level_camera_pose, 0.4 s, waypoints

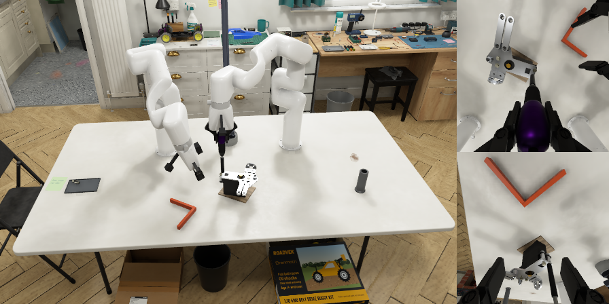R -147 983 1265, 27 96 12, -40 0 92, 80. L -43 887 1369, 0 100 -1, -100 0 -6, 35. Camera 1938, -1 58 82, 100 2 0
R463746566527596512460500592080 L489722592500600499400500494035

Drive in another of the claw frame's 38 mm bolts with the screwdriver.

L490722592498600499400498494000
